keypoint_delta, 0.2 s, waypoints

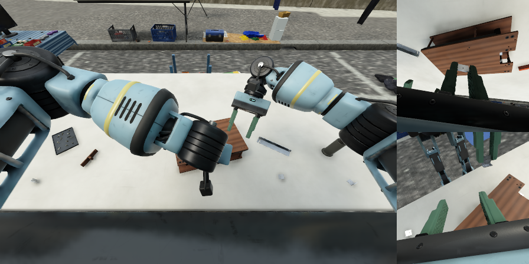R 139 377 301, -34 66 -67, -93 -11 36, 56. L 37 389 227, 14 88 45, -96 1 28, 19. Base. Camera 605, 0 78 62, 100 0 0

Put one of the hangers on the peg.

R535504511513528530509520515 L473511528495519455478516471 B500500500
